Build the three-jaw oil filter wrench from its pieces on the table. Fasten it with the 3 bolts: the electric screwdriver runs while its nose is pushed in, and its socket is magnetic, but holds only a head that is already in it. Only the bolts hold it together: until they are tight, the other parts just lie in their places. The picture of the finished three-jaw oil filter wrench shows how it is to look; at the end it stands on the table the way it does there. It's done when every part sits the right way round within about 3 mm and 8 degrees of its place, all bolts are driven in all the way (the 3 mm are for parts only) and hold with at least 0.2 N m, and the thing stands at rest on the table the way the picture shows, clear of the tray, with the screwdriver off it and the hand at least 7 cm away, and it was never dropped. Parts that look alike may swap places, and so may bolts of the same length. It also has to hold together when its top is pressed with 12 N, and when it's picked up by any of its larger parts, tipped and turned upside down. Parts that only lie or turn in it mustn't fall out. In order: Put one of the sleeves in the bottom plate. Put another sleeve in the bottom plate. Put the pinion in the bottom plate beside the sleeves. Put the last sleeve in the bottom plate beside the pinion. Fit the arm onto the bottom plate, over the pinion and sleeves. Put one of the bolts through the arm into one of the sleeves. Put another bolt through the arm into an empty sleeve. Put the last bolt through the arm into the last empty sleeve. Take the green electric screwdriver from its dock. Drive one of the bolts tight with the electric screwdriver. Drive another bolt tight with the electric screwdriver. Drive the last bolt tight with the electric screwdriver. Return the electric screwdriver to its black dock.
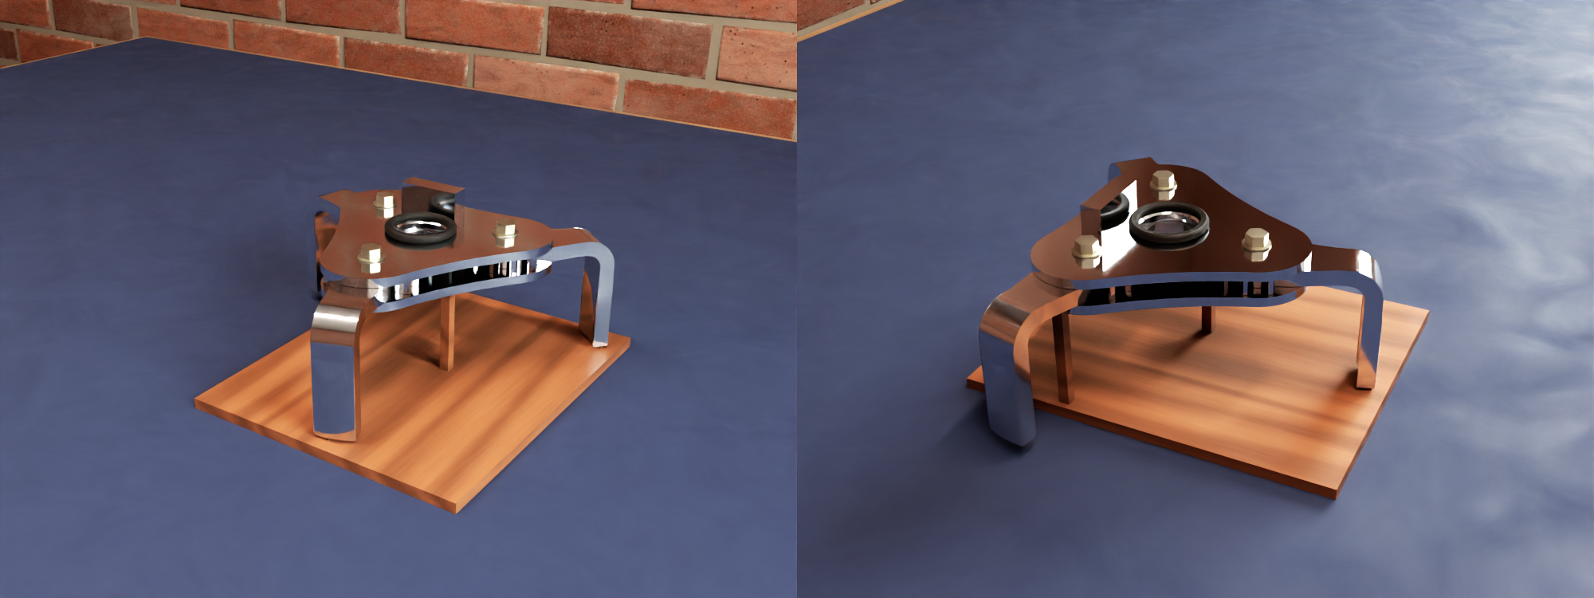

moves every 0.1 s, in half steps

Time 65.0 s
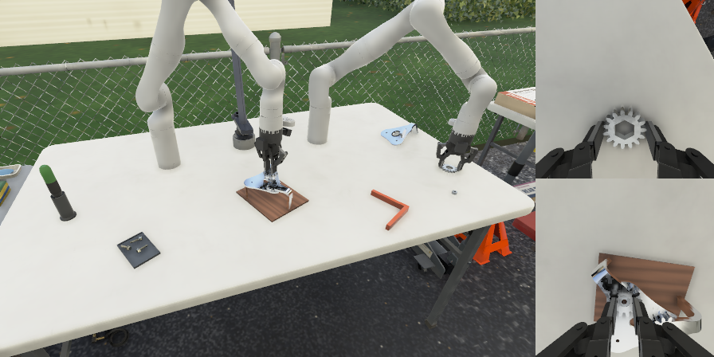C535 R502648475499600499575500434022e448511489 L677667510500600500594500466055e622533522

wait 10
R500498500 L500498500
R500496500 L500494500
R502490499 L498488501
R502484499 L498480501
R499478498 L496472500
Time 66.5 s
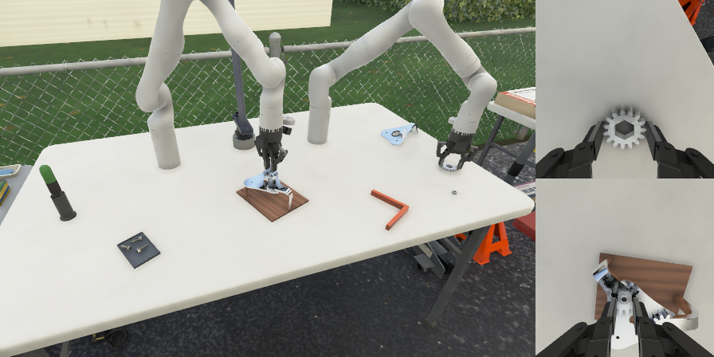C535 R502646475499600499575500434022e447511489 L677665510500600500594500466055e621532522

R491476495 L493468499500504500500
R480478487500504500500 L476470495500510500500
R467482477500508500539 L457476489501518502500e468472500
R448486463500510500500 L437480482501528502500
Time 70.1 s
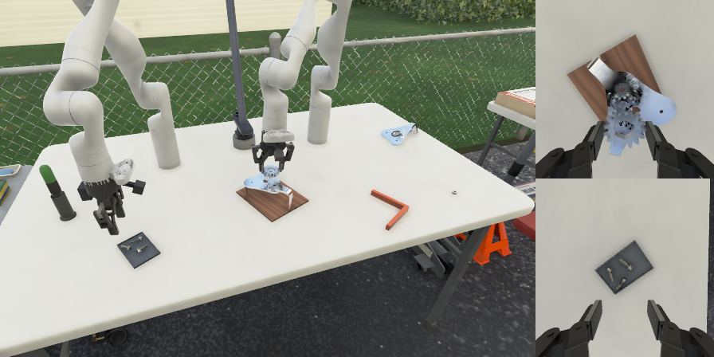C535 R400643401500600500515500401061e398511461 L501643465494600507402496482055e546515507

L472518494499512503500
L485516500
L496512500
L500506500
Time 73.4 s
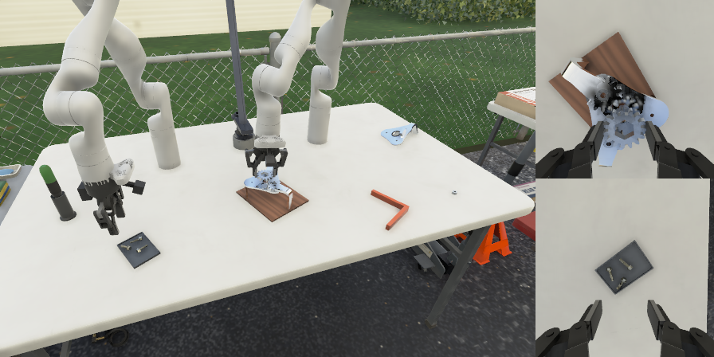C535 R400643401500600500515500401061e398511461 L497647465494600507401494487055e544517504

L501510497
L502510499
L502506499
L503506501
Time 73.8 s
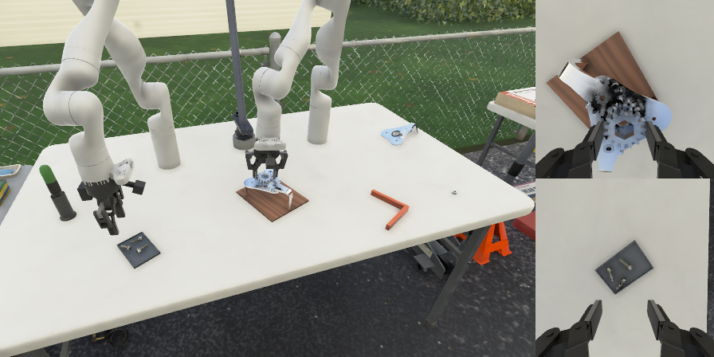C535 R400643401500600500515500401061e398511461 L497649464494600507401495487055e544518503

L502506499
hold
L501502497
hold
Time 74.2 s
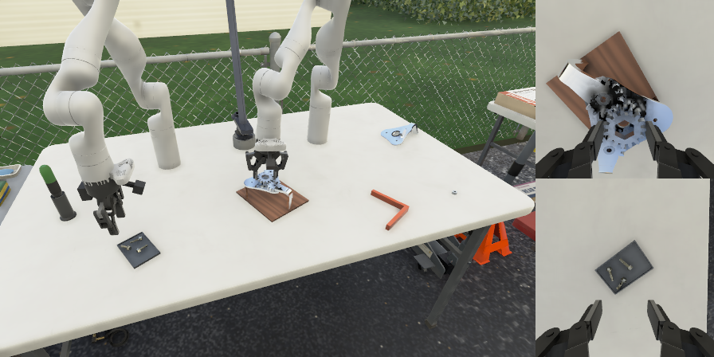C535 R400643401500600500515500401061e398511461 L497649464494600507401495487055e544518503

L504504499500502500500
hold
hold
L502500499497502499500
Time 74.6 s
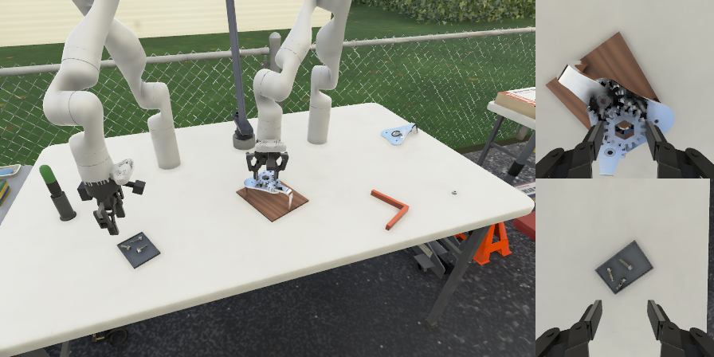C535 R400643401500600500515500401061e398511461 L498649464494600507401495488055e544519502

hold
L502500499499502498500
L502502499499502496500
L500504500496502495500
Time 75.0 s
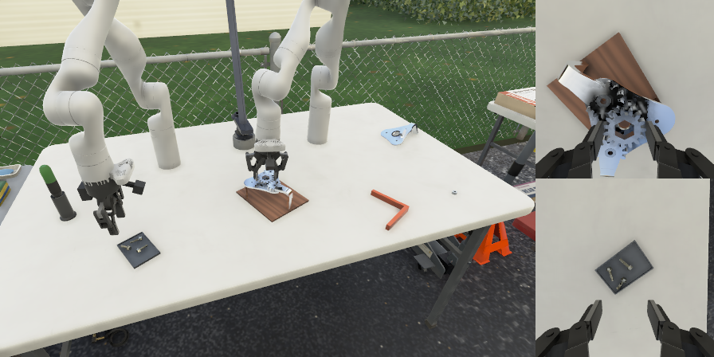C535 R400643401500600500515500401061e398511461 L498650464495600506401496489055e543518503

L500504500493500494500
L498504501491498495500
L498502501494498496500
L498504501496500495500
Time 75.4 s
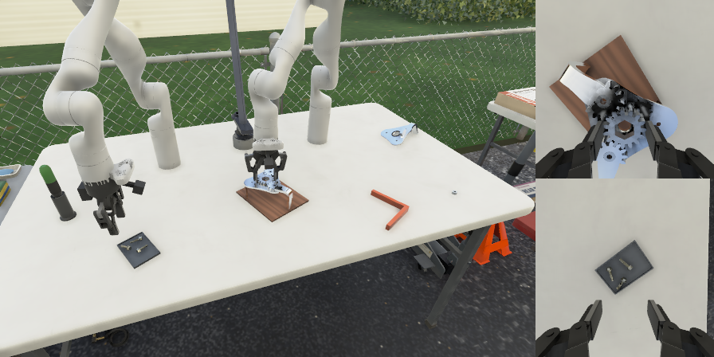C535 R400643401500600500515500401061e398511461 L498651464499600501401499489055e539517505

L498502501497500497500
L498502501497500499500
hold
hold
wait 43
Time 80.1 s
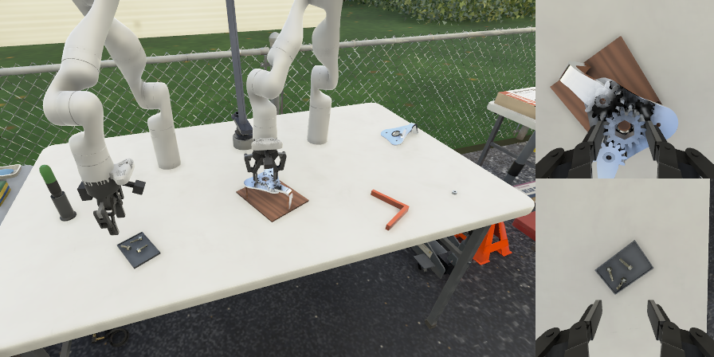C535 R400643401500600500515500401061e398511461 L497651464500600500401500489055e538517505

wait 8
L500502500500500500514
L500502500500500500508
hold
hold
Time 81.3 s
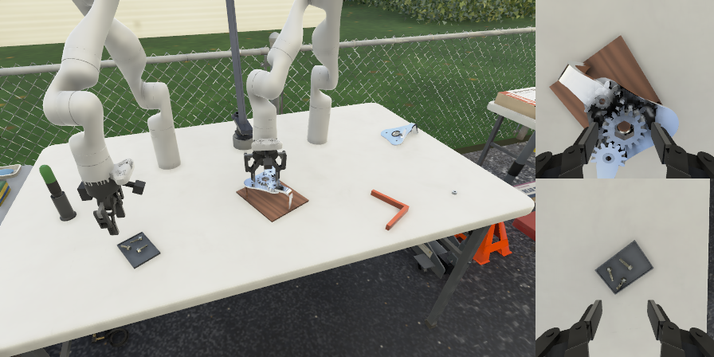C535 R400643401500600500515500401061e398511461 L497651464500600500401500489066e538517505

hold
hold
L500498500
L498494501
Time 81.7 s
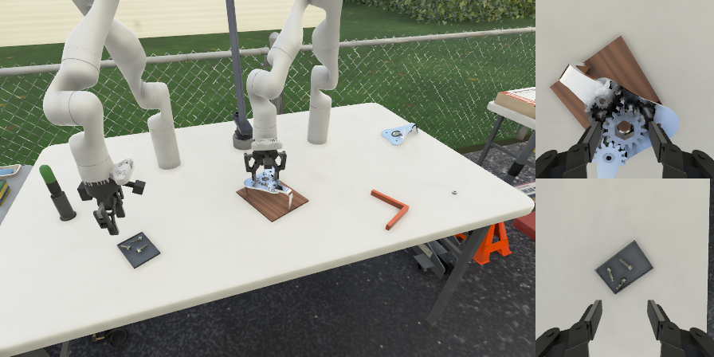C535 R400643401500600500515500401061e398511461 L497651464500600500401500489063e538517505

L498490501
L498484501
L503480501
L506476500500498500500
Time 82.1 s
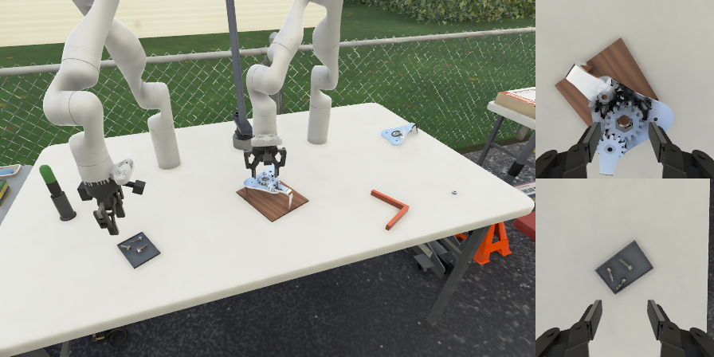C535 R400643401500600500515500401061e398511461 L498647465500600500401500488063e539516507

L517476500500494500500
L532480500500488500500
L555488502500480500469
L572496503500474500500
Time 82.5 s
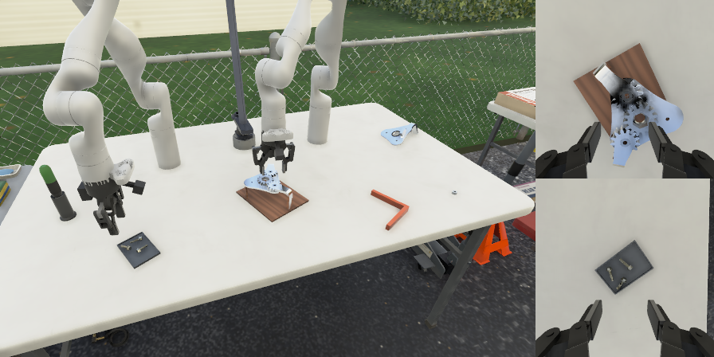C535 R400643401500600500515500401061e398511461 L506644465500600499403500478058e543512510

L590500505500468500500e534480525
L601504505500464500500
L607502502500462500500
L609504503501462502500
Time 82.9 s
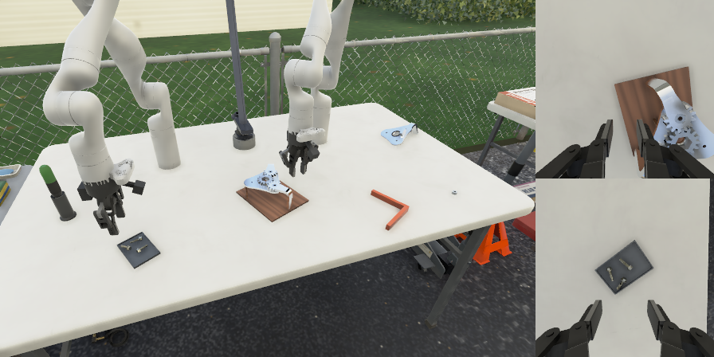C535 R400643401501600500515499401061e398511461 L528644466500600499412500453032e551509515

L607504504501464502500
L605504503500462500500
L605502503500462500500
L605502505500462500500
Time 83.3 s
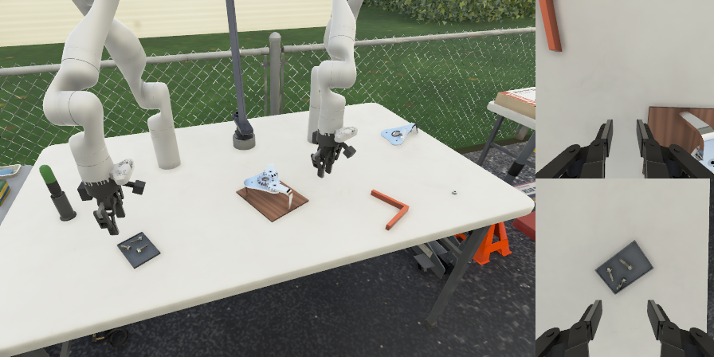C535 R400643401500600500515500401061e398511461 L550645467499600500428499430032e561507518

L607504504500462500500e532498509
L607508502500462500500
L608510502502462499500
L604508501502462499500
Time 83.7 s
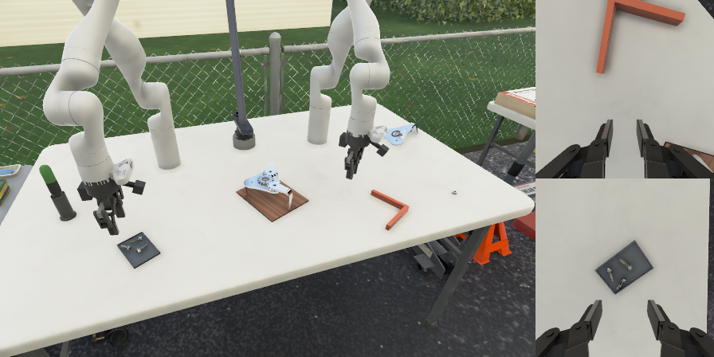C535 R400643401500600500515499401061e398511461 L573647467499600500450500413032e568507519

L606508500500462500500
L607510502500462500500
L607510504500462500500
L607508502500462500500
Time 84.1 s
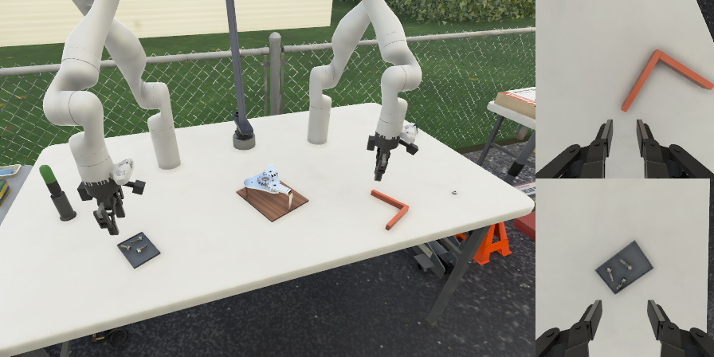C535 R400643401500600500515499401061e398511461 L595648468499600500477500403032e578510518

L607508504500462500500
L605508505499462498500e537518489
L604508507500462500500
L603506504500462500500
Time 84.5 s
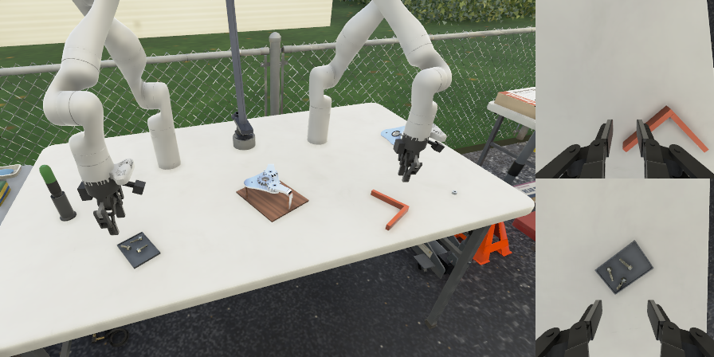C535 R400643401500600500515500401061e398511461 L618650469499600500505500400032e587514516

L605506503500462500500
L602508502500464500500
L605508503499462498500
L604508501499462498500
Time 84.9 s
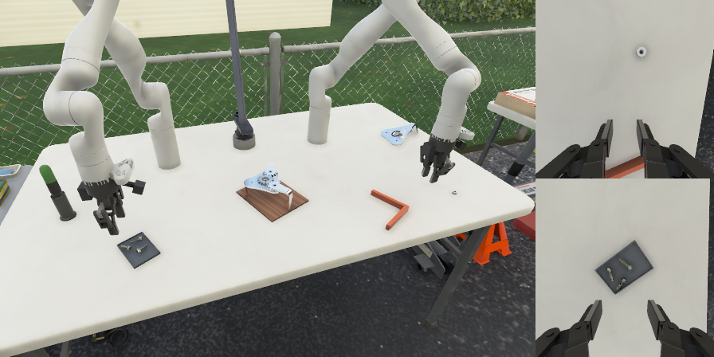C535 R400643401500600500515500401061e398511461 L640651470500600500532500405032e597520514

L600508501500464500500e543538483
L596508502500466500500
L582512501500470500500
L571520504500474500500
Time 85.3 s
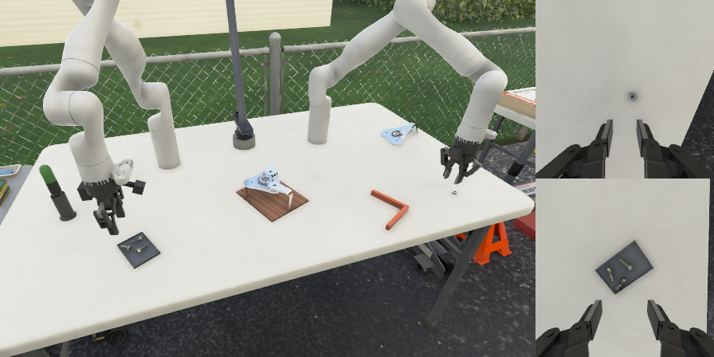C535 R400643401500600500515500401061e398511461 L658653470499600500554500416032e607529511

L550524501500482500500
L533524502499490498500
L515518500
L505514502
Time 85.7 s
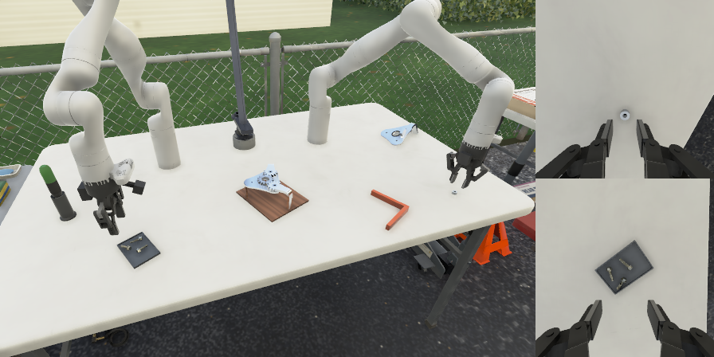C535 R400643401500600500515500401061e398511461 L664658471499600500559500419032e612534509

L502508499
hold
hold
hold
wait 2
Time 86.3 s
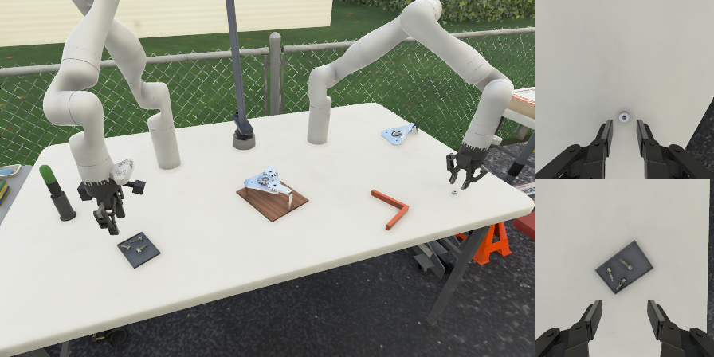C535 R400643401500600500515500401061e398511461 L665659471500600499559500419032e612535509

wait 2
L500500500500500500494
L500506500
L500512500
L498520501
L498524501
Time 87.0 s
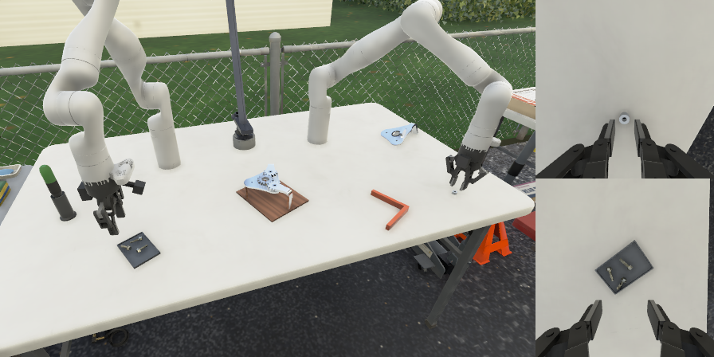C535 R400643401500600500515500401061e398511461 L664661471500600499559500419026e613536509

L497524499
L498520501
L499512498
L500508500
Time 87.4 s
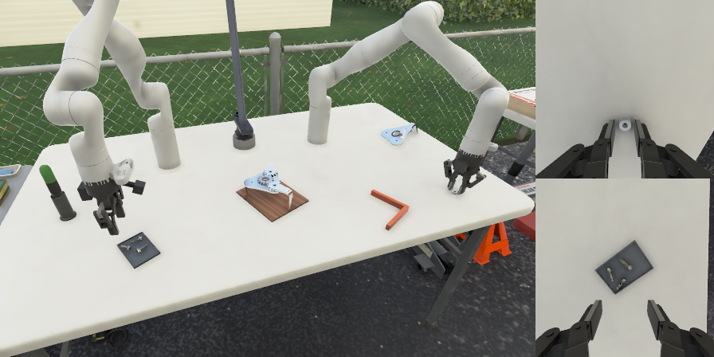C535 R400643401500600500515500401061e398511461 L664665471500600500559500419026e614538508

L500506500
L500502500
hold
L500500500500500500473
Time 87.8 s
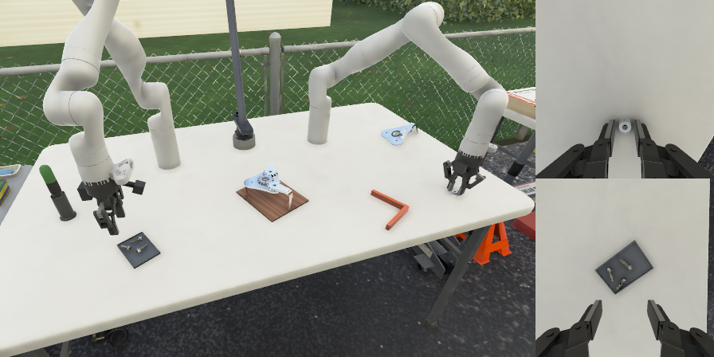C535 R400643401500600500515500401061e398511461 L664666471500600499559500419026e614538507

hold
hold
hold
hold
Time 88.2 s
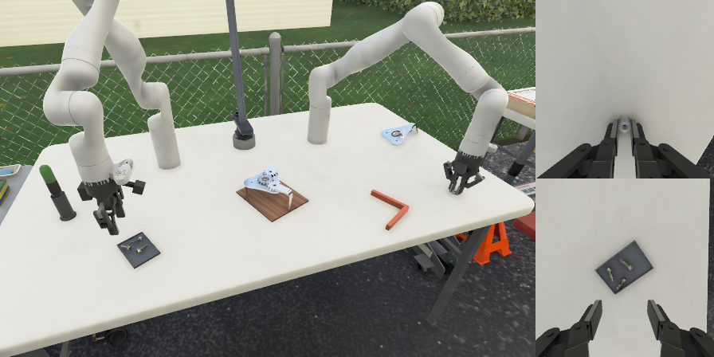C535 R400643401500600500515500401061e398511461 L664666471500600499559500419015e614538507

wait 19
L500498500
L500496500
L500490500
L500484500
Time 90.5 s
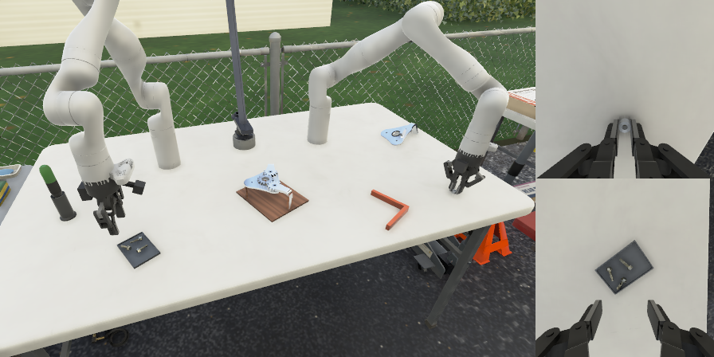C535 R400643401500600500515500401061e398511461 L664665471500600499559500419015e614537508

L499476498
L495472498
L484472498
L467476498
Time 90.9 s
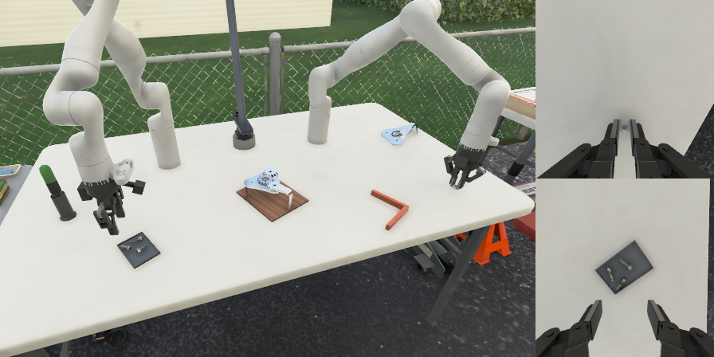C535 R400643401500600500515500401061e398511461 L662659470500600499559500419015e612534509

L447478498
L426480498e445460498
L409484498
L398488498
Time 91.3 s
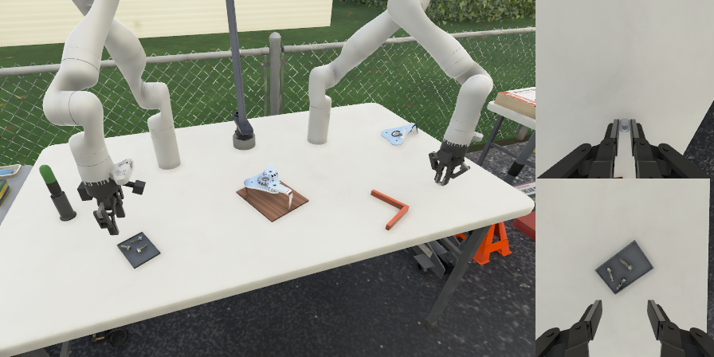C535 R400643401500600500515500401061e398511461 L648656470500600499559499419015e601526509

L394492500
L392490500
L394488500
L393486496
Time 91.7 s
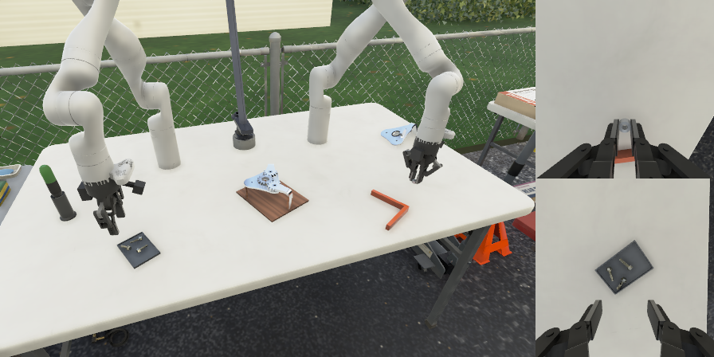C535 R400643401500600500515500401061e398511461 L623653470500600499559499419015e588518511

L392488494
L390490495e430476502
L391490497
L392490494
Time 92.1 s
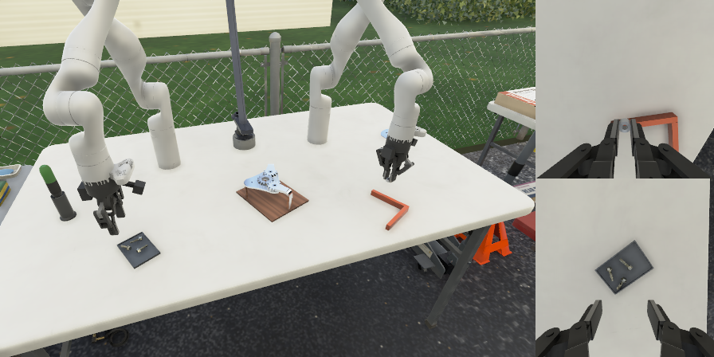C535 R400643401500600500515500401061e398511461 L600651469500600499559499419015e574512512

L394488493
L393490496
L393488496
L394488493
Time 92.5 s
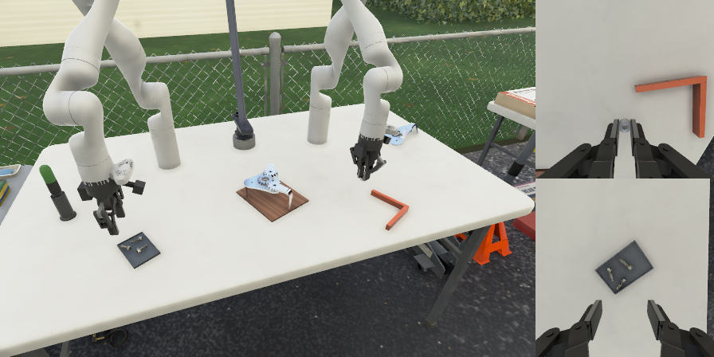C535 R400643401500600500515500401061e398511461 L577648468500600499559499419015e561509515

L394488493
L392490494e438494508
L392490494
L393490496
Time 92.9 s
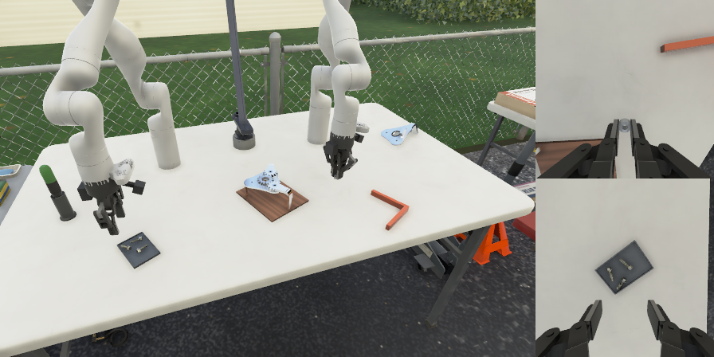C535 R400643401500600500515500401061e398511461 L554646467500600499559499420015e549508517

L395488495
L395488495
L395490495
L391492497
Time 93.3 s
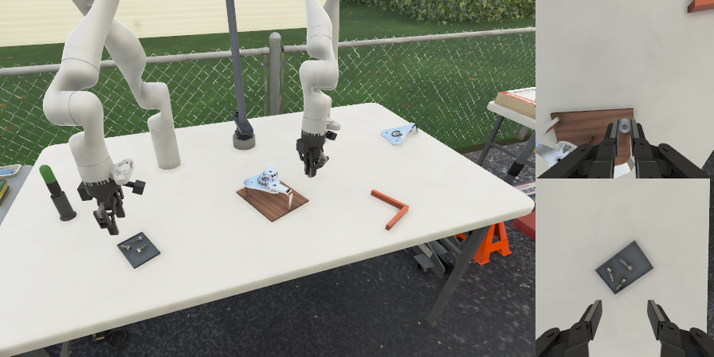C535 R400643401500600500515500401061e398511461 L531644466500600499559500419015e538508520

L393490496
L395488495e445510507
L396488493
L394486493
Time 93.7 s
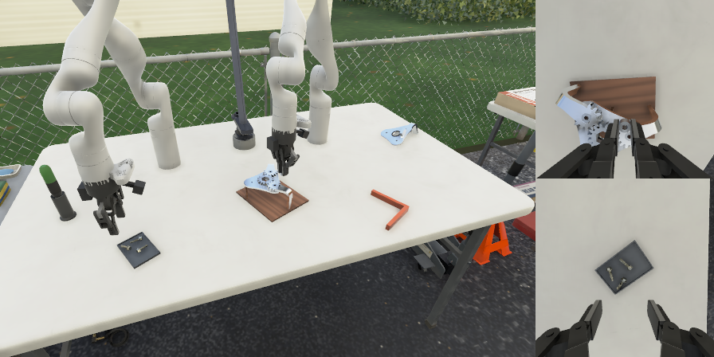C535 R400643401500600500515500401061e398511461 L509641465500600499559500420015e527510521

L396488494
L401492495
L414500496
L429508496
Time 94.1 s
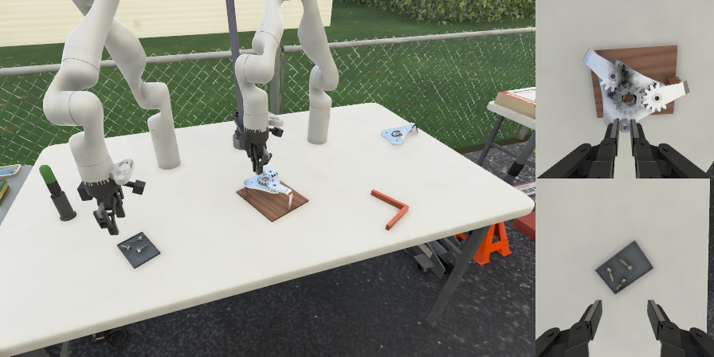C535 R400643401500600500515500401061e398511461 L489640464500600499559499419015e517514521

L451516496
L471520499
L488518498
L496514500
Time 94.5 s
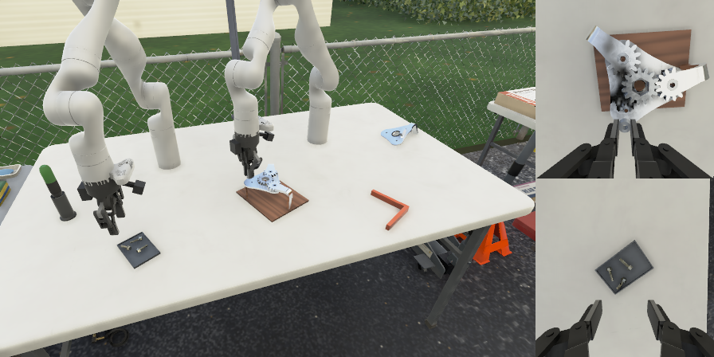C535 R400643401500600500515500401061e398511461 L483644463500600499559500419015e513517519

L501510502
hold
hold
hold
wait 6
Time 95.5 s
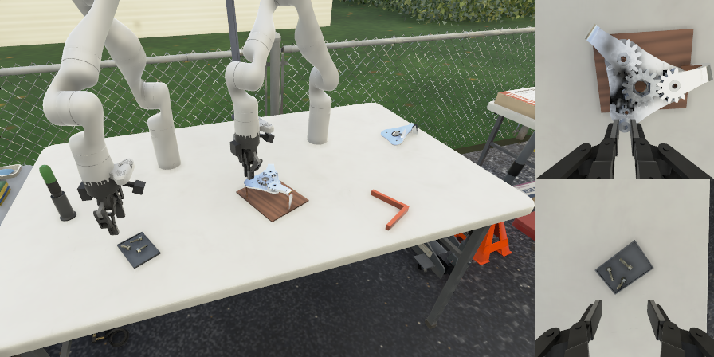C535 R400643401500600500515500401061e398511461 L484645464499600499559500419015e513517518

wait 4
L500502500
L500504500
L501510502
L503514501502500499500
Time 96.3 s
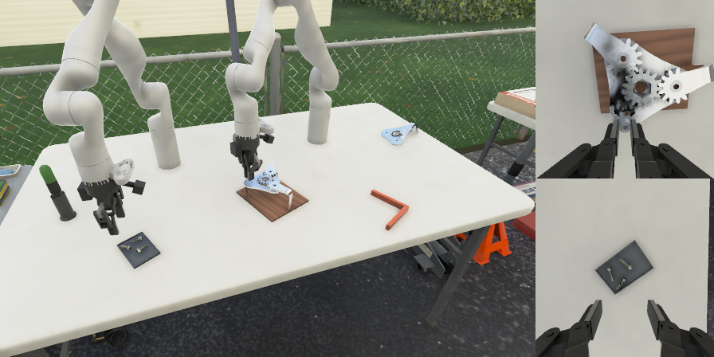C535 R400643401500600500515500401061e398511461 L484646464500600499559500419015e512517518

L503518501
L502516499
L500514500
L498508501
